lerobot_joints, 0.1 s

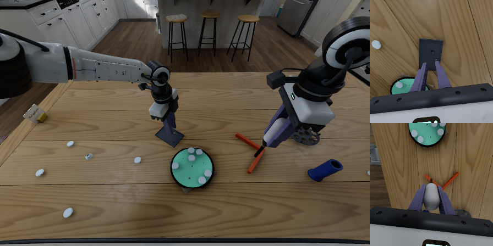R joints 111 61 -105 121 -79 88 -22, 382 -256 195, 0 0 -100, 99 -17 0, 33. L joints 98 14 -120 75 -69 62 122, 520 57 61, -2 -9 -100, 93 -38 2, 24. Torso joints 338. Base. Head 0 50. Camera 147 0 542, 64 0 -77, 0 -100 0
{"right_j1.pos": 111.3, "right_j2.pos": 60.8, "right_j3.pos": -104.6, "right_j4.pos": 121.0, "right_j5.pos": -79.2, "right_j6.pos": 88.0, "right_j7.pos": -21.6, "right_grip.pos": 26, "left_j1.pos": 98.4, "left_j2.pos": 13.8, "left_j3.pos": -120.0, "left_j4.pos": 75.0, "left_j5.pos": -69.0, "left_j6.pos": 61.9, "left_j7.pos": 121.6, "left_grip.pos": 19, "t1.pos": 337.8, "forward.pos": 0.0, "left.pos": 0.0, "turn_left.pos": 0.0, "pan.pos": 0.0, "tilt.pos": 50.0}

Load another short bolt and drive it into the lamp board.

{"right_j1.pos": 111.4, "right_j2.pos": 60.8, "right_j3.pos": -104.5, "right_j4.pos": 121.0, "right_j5.pos": -79.1, "right_j6.pos": 88.1, "right_j7.pos": -21.5, "right_grip.pos": 0, "left_j1.pos": 98.8, "left_j2.pos": 9.5, "left_j3.pos": -123.0, "left_j4.pos": 70.6, "left_j5.pos": -68.9, "left_j6.pos": 63.4, "left_j7.pos": 136.8, "left_grip.pos": 20, "t1.pos": 337.9, "forward.pos": 0.1, "left.pos": 0.0, "turn_left.pos": 0.0, "pan.pos": -0.1, "tilt.pos": 50.0}
